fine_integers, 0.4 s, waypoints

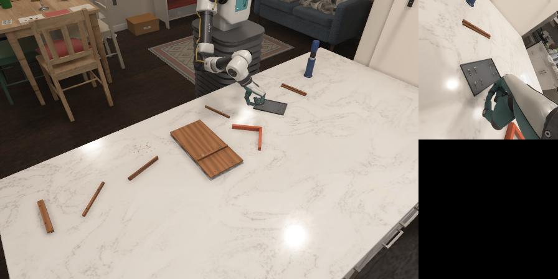R 521 -284 31, 11 -13 -99, 51 86 -6, 0, tips 18 39 106, 19 52 108, 6 44 71, -10 40 64, -21 40 58. Base. Camera 1291 -1118 832, -60 44 -67, 60 80 -1
52135,-28423,3096,7928,28923,-1540,0,1750,3900,10596,1917,5219,10795,619,4352,7126,-968,4038,6387,-2127,3969,5768,0,0,0

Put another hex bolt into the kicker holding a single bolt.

49023,-33957,3817,11580,26701,-2898,0,1736,3917,10589,1926,5136,10760,618,4353,7217,-974,4017,6323,-2091,3976,5712,15,-44,3
